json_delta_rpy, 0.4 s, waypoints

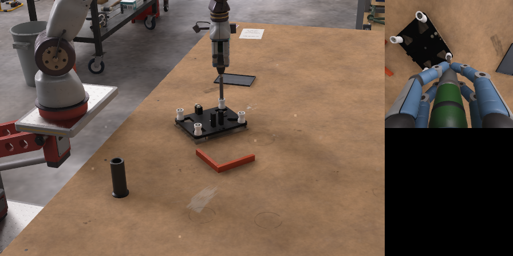R 760 273 195, 2 -1 -100, -23 97 -2, 2, tips 21 -6 144, 18 11 146, -18 6 145, -18 -6 145. Base. Camera 1272 -1524 928, -29 84 -46, 95 31 -4

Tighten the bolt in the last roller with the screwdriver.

{"arm": {"position": {"x": 1.3, "y": 0.0, "z": -0.8}, "grip": 0.00, "thumb": {"thumb_x": -3.1, "thumb_y": 20.8, "thumb_z": -12.8}, "index": {"index_x": 0.0, "index_y": -34.1, "index_z": -21.9}, "middle": {"middle_x": 0.0, "middle_y": -28.3, "middle_z": -19.9}, "ring": {"ring_x": 0.0, "ring_y": 32.1, "ring_z": -22.1}}}
